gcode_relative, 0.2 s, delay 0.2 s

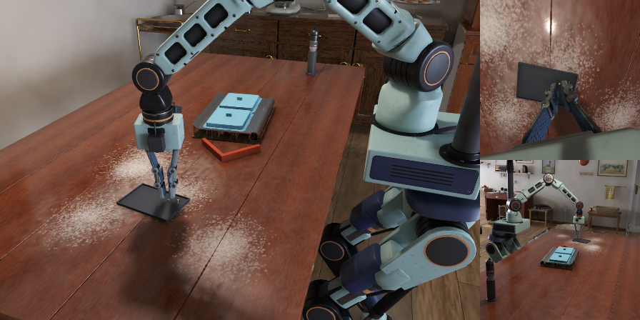R 530 258 42, 1 -3 -100, -95 -32 0, 10. Base. Camera 111 928 554, 29 -82 -49, -94 -33 0

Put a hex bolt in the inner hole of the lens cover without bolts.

G91 G1 X-0.9 Y2.6 Z-3.8
